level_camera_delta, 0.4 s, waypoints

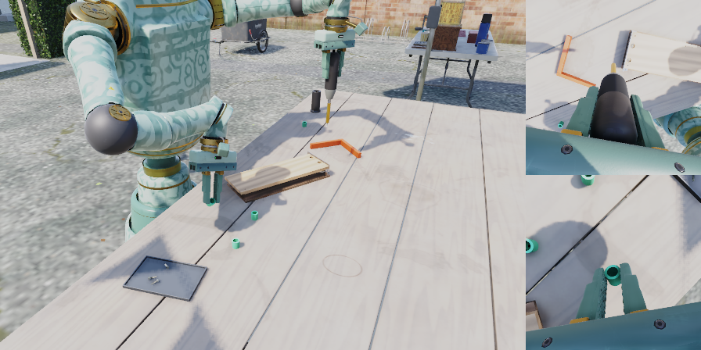R -129 512 813, -6 94 -34, -81 -25 -53, 17. L 203 273 1127, 0 100 0, -88 0 -48, 36. Base. Camera 577, 0 48 88, 100 0 0

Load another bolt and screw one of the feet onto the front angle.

R512499507501588469497 L504496494500500500490 B500500500
